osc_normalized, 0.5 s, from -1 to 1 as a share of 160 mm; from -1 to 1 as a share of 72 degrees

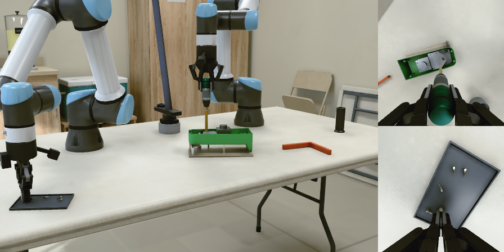R 539 -732 28, 0 0 -100, 100 -1 0, 2. L 347 -24 255, 0 0 -100, -71 -71 0, 33. Camera 1699 -909 452, -84 50 -21, 51 86 0

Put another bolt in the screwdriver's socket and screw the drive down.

[-0.029, 0.073, 0.169, 0.036, 0.005, 0.014, 0.99, 0.000, 0.000, 0.000, 0.000, 0.000, 0.000, 0.45]
